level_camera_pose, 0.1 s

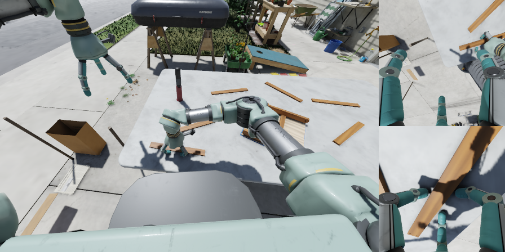R -67 591 320, 0 100 0, -16 0 -99, 60, tips 0 -38 140, 33 19 140, -33 19 140. L -309 262 434, 0 100 0, 100 0 6, 142, tips 0 82 147, 71 -41 147, -71 -41 147. Base. Head -3 51. Camera 1359, 0 77 63, 100 0 0
R483648330500600500484500401060t500500500i500500500m500500500 L423566358500600500600500506142t500500500i500500500m500500500 B500500500 E500500

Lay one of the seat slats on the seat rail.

R483648330500600500484500401056t500501498i498499498m502499498 L423565358500600500600500506142
